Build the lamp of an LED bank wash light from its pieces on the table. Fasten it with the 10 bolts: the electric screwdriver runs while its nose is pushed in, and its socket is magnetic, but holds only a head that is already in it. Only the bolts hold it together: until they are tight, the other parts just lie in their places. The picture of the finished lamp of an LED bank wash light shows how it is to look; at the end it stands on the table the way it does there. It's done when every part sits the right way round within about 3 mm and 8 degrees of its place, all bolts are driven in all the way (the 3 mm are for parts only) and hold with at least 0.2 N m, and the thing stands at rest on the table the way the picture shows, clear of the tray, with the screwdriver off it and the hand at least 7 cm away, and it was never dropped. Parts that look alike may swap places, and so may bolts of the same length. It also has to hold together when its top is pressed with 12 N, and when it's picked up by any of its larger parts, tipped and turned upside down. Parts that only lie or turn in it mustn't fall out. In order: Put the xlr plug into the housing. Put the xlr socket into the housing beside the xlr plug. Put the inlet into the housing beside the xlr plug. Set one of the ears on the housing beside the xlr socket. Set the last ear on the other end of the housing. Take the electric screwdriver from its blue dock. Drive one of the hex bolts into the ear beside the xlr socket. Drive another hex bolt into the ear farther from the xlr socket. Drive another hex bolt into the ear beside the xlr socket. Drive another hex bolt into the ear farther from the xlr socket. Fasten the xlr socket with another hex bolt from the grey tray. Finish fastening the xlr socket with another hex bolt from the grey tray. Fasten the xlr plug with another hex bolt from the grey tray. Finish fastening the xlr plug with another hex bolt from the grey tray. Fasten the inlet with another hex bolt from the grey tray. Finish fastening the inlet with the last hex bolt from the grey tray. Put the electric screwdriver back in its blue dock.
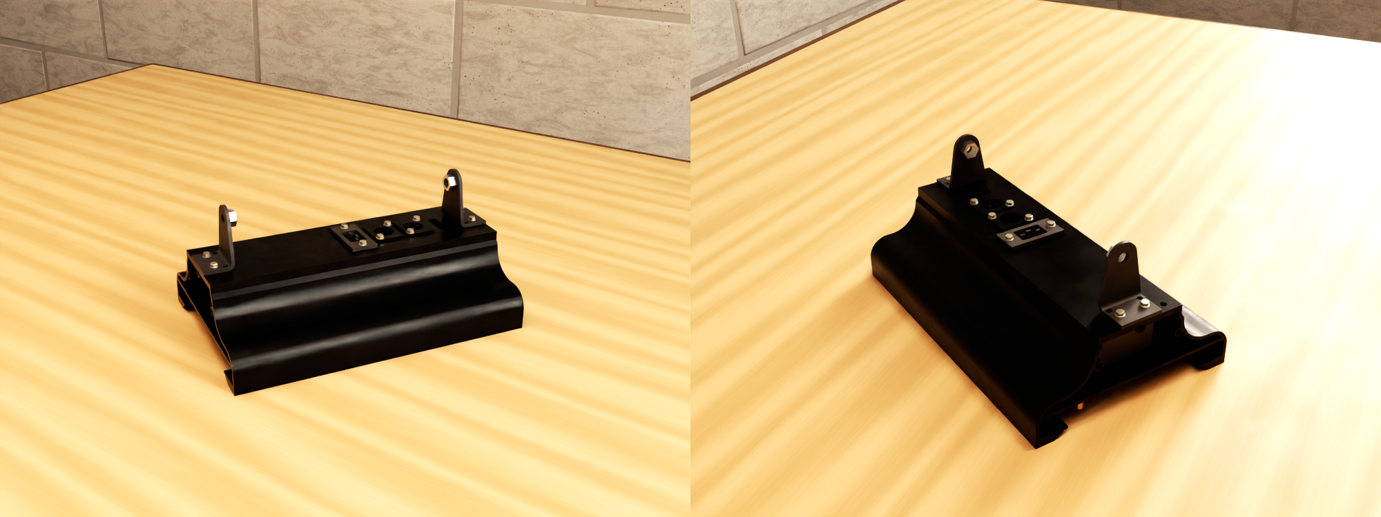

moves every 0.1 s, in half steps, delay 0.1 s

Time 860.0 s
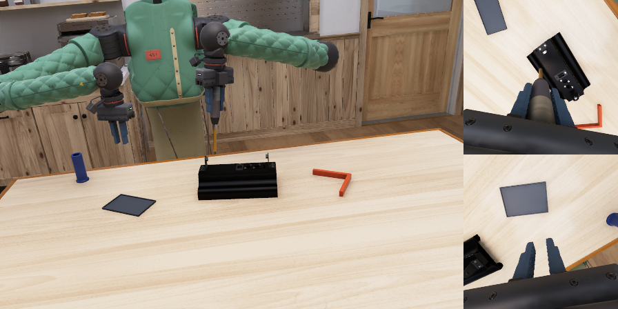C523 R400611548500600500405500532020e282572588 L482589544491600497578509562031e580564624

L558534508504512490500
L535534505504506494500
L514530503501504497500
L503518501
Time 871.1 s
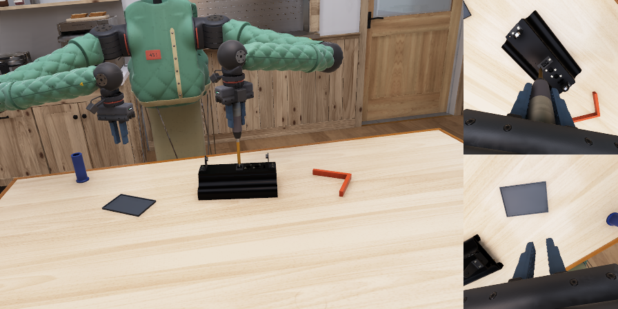C523 R400611548500600500405500532020e282572588 L496602546499600501584501554031e585567632

L497506503
L499504503
hold
hold
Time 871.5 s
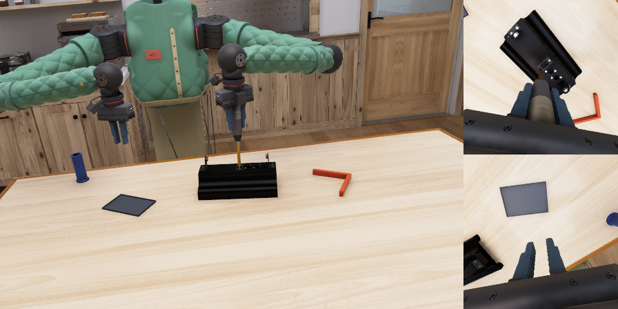C523 R400611548500600500405500532020e282572588 L496605546499600502584500554031e585568632

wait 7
L496496502
L494498500497500499500
L496500502
hold
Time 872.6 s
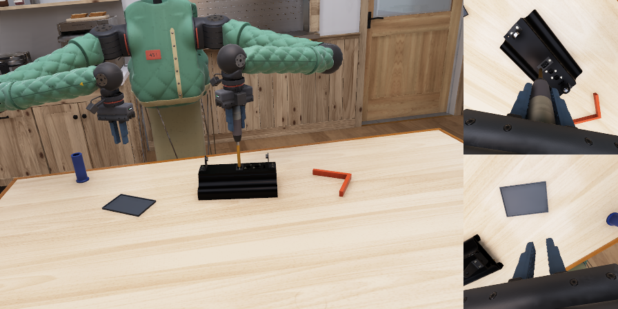C523 R400611548500600500405500532020e282572588 L495605546499600501584500554031e585568631

L500496504
L498494505
L495496504
L494498500
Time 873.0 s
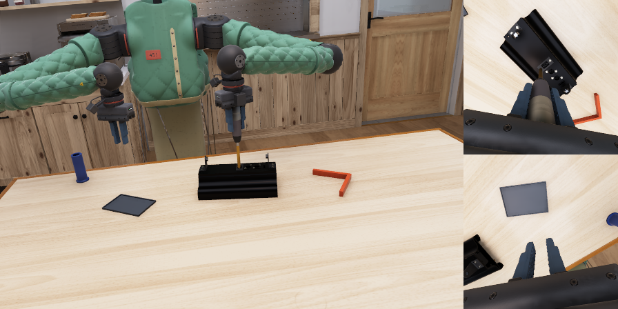C523 R400611548500600500405500532020e282572588 L495605546499600501584500554031e585568632

L497498497
L501498497
hold
L500498504
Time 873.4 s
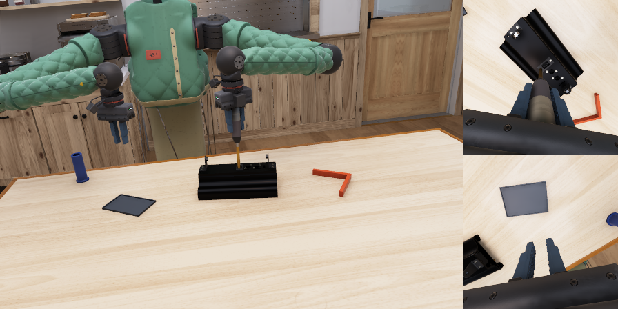C523 R400611548500600500405500532020e282572588 L495606545500600501584500554031e585569631

hold
hold
hold
hold
Le491518493
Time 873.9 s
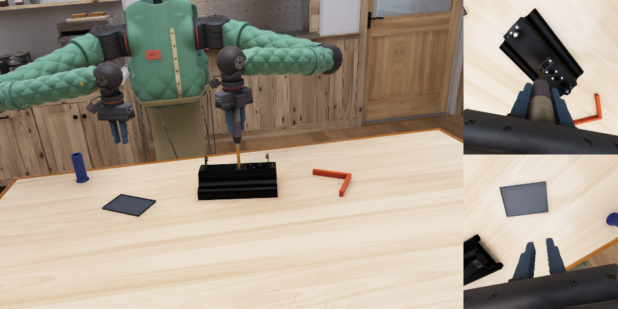C523 R400611548500600500405500532020e282572588 L495606546499600501584500554031e585569632

hold
hold
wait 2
L499500503
L499508503
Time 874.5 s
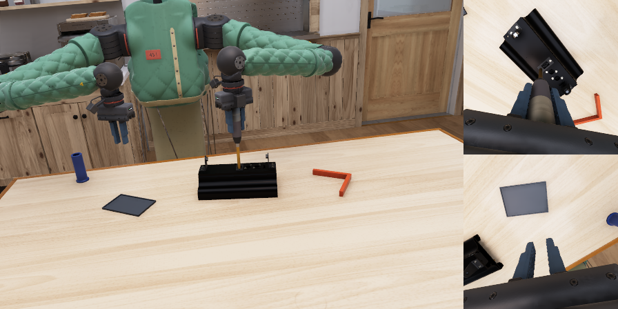C523 R400611548500600500405500532020e282572588 L495606546499600501584500554031e585570632

L499514503
hold
hold
hold
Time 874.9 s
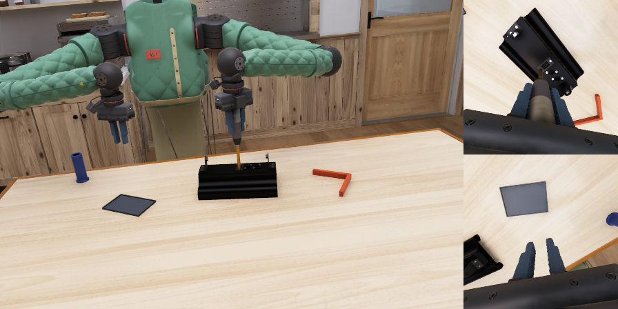C523 R400611548500600500405500532020e282572588 L495607546499600501584500554031e585571632

hold
hold
hold
hold
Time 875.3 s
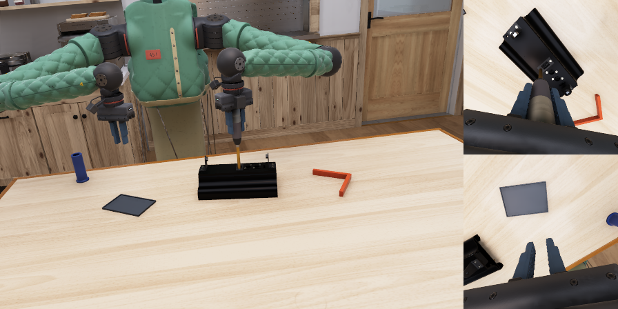C523 R400611548500600500405500532020e282572588 L495607546499600501584500554031e585571632

hold
hold
hold
L499506503
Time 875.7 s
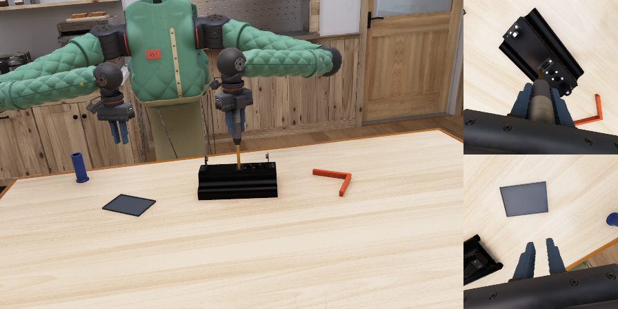C523 R400611548500600500405500532020e282572588 L495608546499600501584500554031e585571632

hold
hold
hold
hold
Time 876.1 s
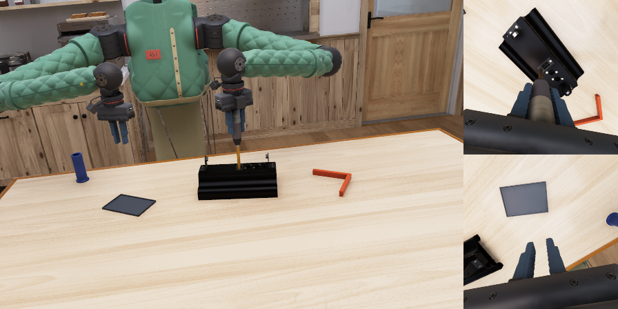C523 R400611548500600500405500532020e282572588 L495608546499600501584500554031e585571632

hold
L498506501
hold
hold
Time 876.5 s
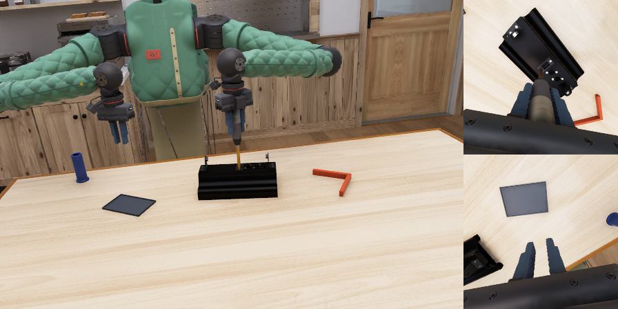C523 R400611548500600500405500532020e282572588 L495608546499600501584500554031e585571632

hold
hold
hold
L499506503
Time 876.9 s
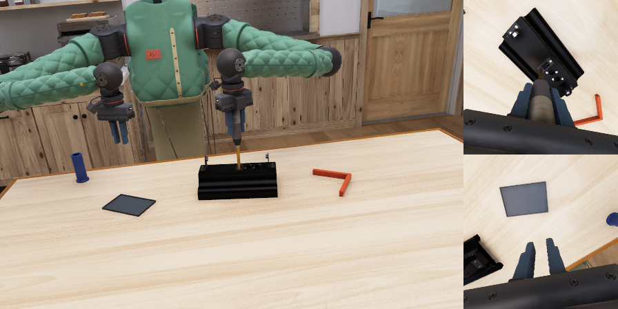C523 R400611548500600500405500532020e282572588 L495608546500600501584500554031e584571632

hold
hold
hold
hold
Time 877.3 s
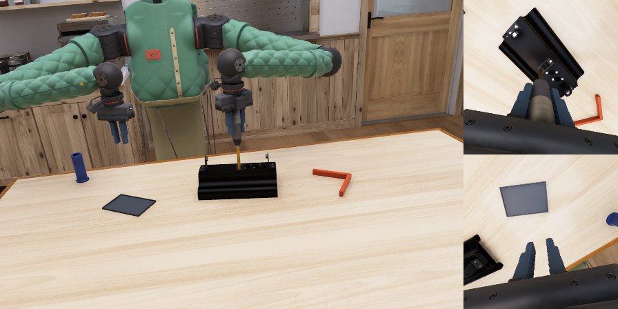C523 R400611548500600500405500532020e282572588 L495608546500600501584500554031e585571632

hold
L499506503
hold
hold
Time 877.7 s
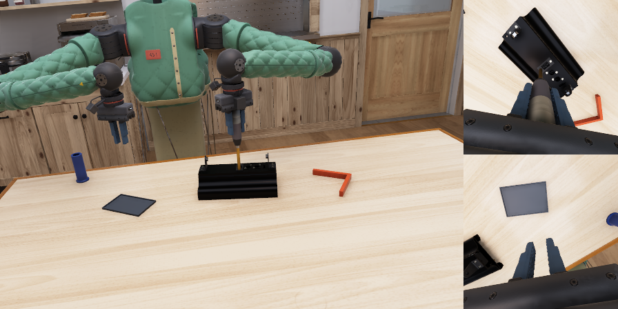C523 R400611548500600500405500532020e282572588 L495608546500600501584500554031e585571632

hold
hold
hold
hold
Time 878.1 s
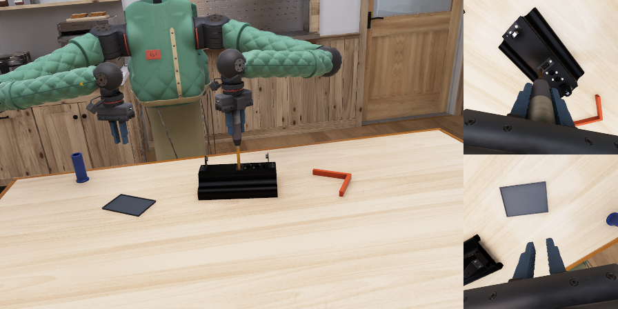C523 R400611548500600500405500532020e282572588 L495608546500600501584500554031e585571632

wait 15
L498502501
L498496501
L499488503
L501480502
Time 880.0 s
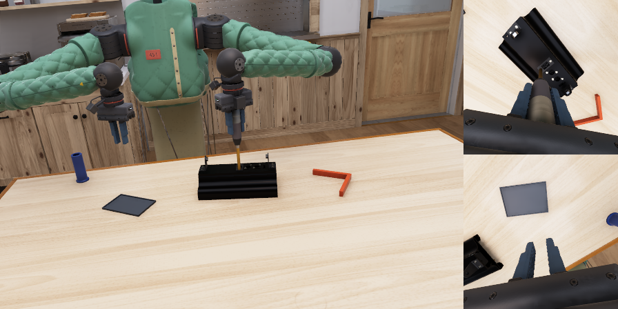C523 R400611548500600500405500532020e282572588 L495607546500600501584500554031e584571632

L501466502
L501452502
L499458503
L496468502
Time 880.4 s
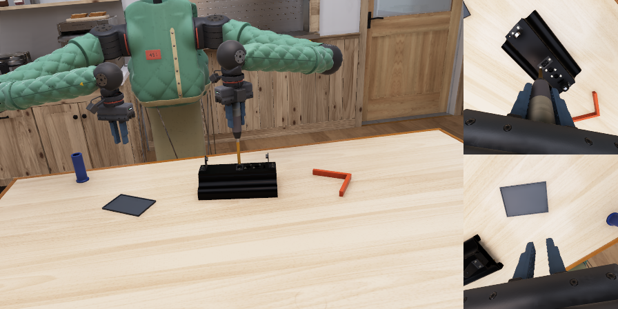C523 R400611548500600500405500532020e282572588 L496601546499600501584500554031e585569631

L496482502
hold
hold
hold
L499494503
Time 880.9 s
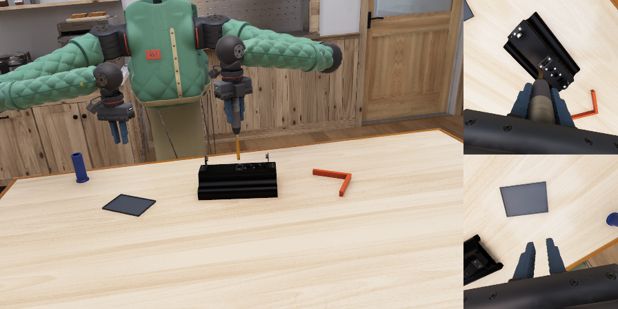C523 R400611548500600500405500532020e282572588 L495598545499600501584500554031e584567631

hold
hold
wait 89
R496498502 L498494501
R480498500 L496486502
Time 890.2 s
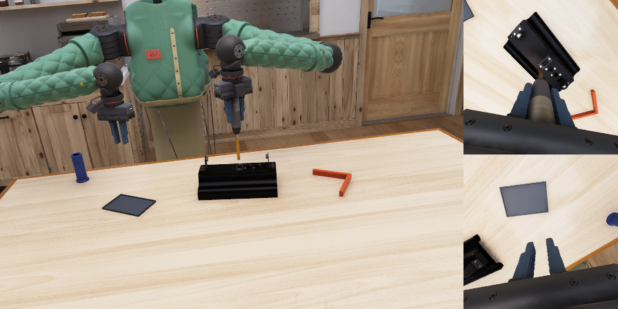C523 R400611548500600500405500532020e282572588 L495598546499600501584500554031e584567631

R460500497 L489472505500502500500
R430502495 L472454510500510500500e488468477
R405504492 L456440514500516500500e484446468
R397502492500500500500e435486551 L442432518500520500500e480432463
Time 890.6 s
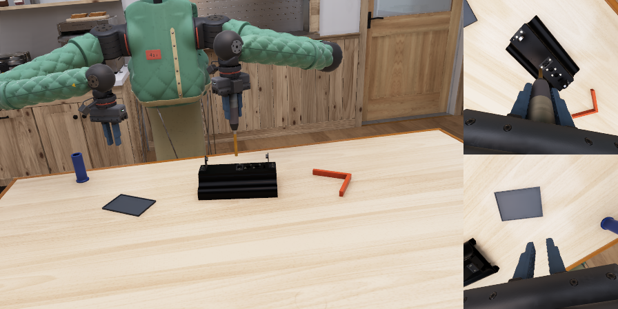C523 R392612547500600500405500532020e275571593 L493594546499600501586500551031e584564629

R398500491 L435436521500524500500
R399498488 L431448521500524500500e467458458
R397502487 L425468523500524500500e464454457
R401502487e451488553 L421482523500524500500
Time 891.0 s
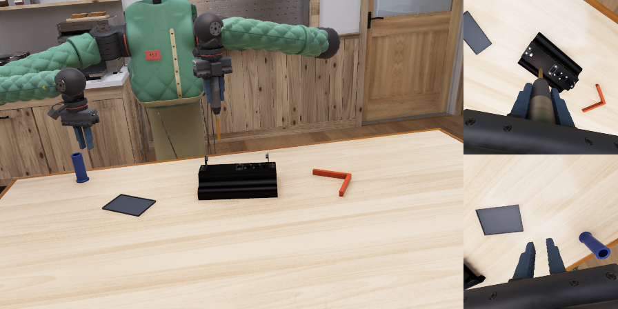C523 R369612544500600500405500532020e259567606 L479581550500600501593500536031e579551621

R399502488 L411492525500526500500
R401496487 L409492526500526500500
R402502489 L409496526501524502500
R402498489 L410492523501524502500
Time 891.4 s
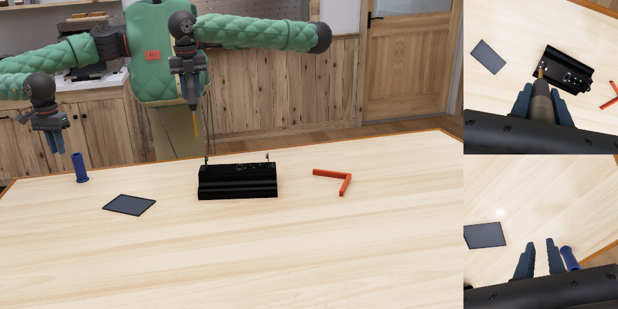C523 R346613541500600500405500532020e247564620 L460579555500600501598499517031e569546611

R398500491e468482548 L412492524500526500500
R397500494 L414492523500526500500
R397498494 L413492526501526502500
R400500495 L412494528501524502500e431490455
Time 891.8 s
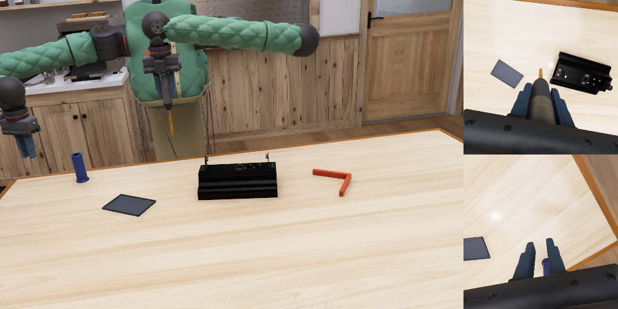C523 R324614538501600500405500532020e239559633 L440578560501600501600499498031e556545600

R399498493 L410494529498526501500e428456459
R402500489e485494530 L411492527498526501500e426458459
R403502487 L413492526500526500500
R402498485 L412490524501526502500
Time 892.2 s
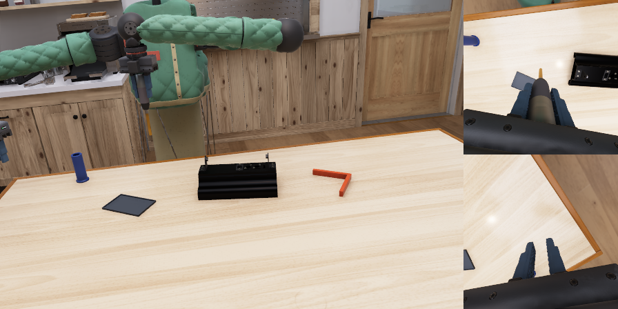C523 R301616536501600501405500532020e233557644 L420578565501600501598500479031e541539592

R412504492 L414496523501524502500
R434498493 L414492523500524500500
R460498497 L413492526500526500500
R483496501 L411494527498526501500
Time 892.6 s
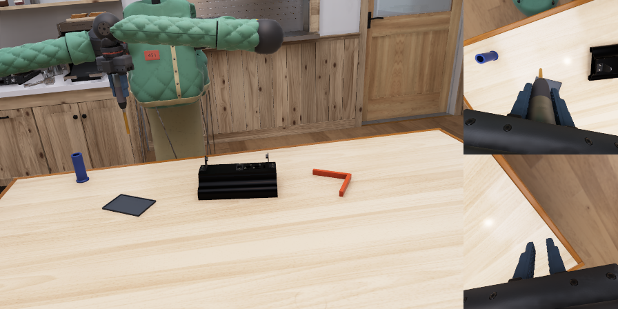C523 R282616533501600500405501532020e231554650 L401577570501600502592500460031e524538584

L411494527498526501500
L412494528501524502500
R503496501 L412494528501524502500
L413494526498526501500
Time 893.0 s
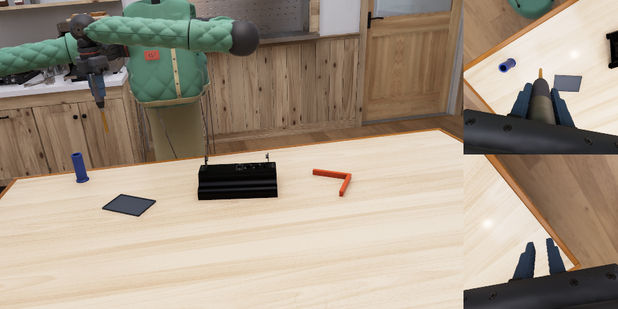C523 R280616533500600500405500532020e230554651 L380577575501600502582500443031e504537578

L411498525498526501500
R502496504 L418514522500524500500
L424532521500526500500
L433546522501524502500
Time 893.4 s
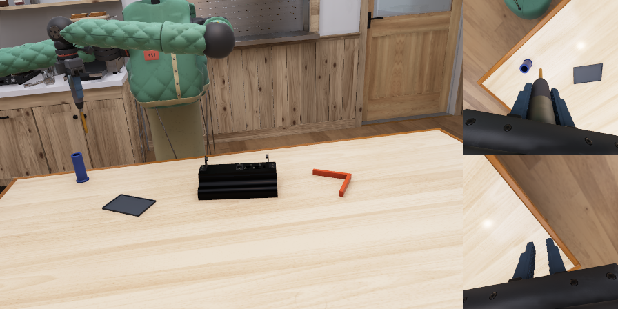C523 R279616533500600500405500532020e230554651 L361578579502600501569500428031e484537576

L441550520501522502500
L459540515498518501500
L474522511498512501500
L490506507
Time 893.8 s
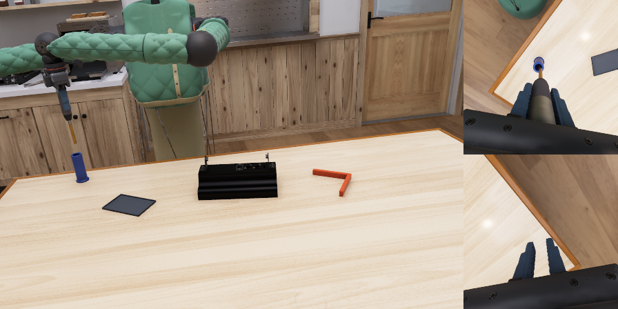C523 R280616533500600500405500532020e230554651 L348589583502600501556500417031e472543576

hold
L503496503
hold
hold
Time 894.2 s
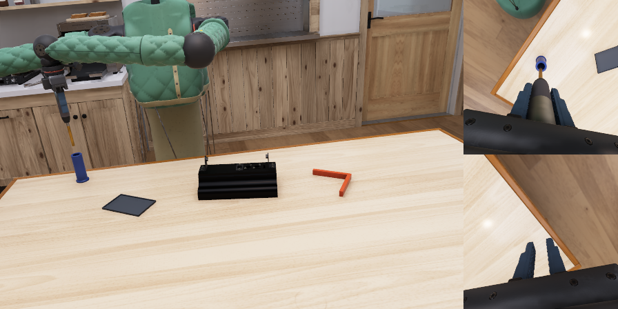C523 R280616533500600500405500532020e230554651 L346591583502600501554500416031e470543576

hold
hold
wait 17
L503502501
L503516503
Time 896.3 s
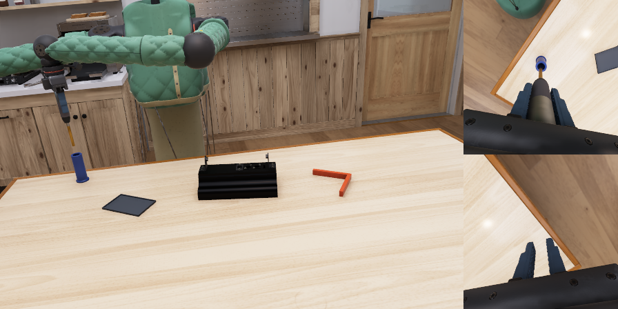C523 R280616533500600500405500532020e230554651 L346591583502600501555500416031e470543576

L503532503
L503548503
L503558503
L503562503
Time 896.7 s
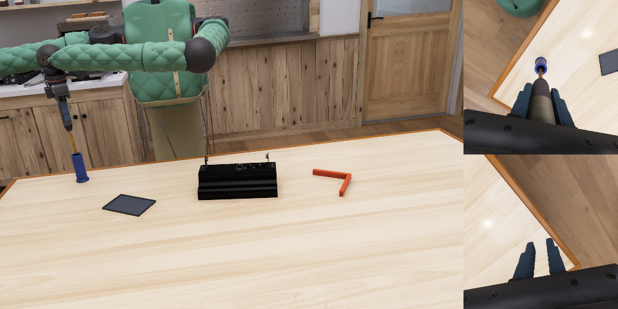C523 R280616533500600500405500532020e230554651 L346600583502600501555500416031e471547576

L502560504
L503560503
L503556503
L502554504
